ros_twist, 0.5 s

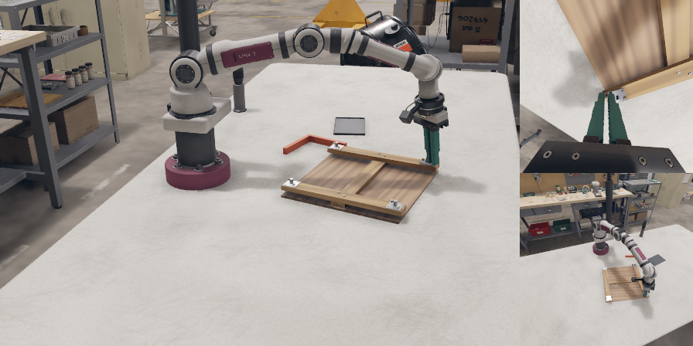R 586 139 811, 12 13 -98, -74 67 0, 6. Camera 624 -1317 1419, -30 86 -41, 95 31 -4

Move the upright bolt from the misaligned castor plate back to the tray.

twist: {linear: {x: 0.000, y: 0.000, z: 0.030}, angular: {x: 0.00, y: 0.00, z: 0.00}}
gripper: {position: 0.000}
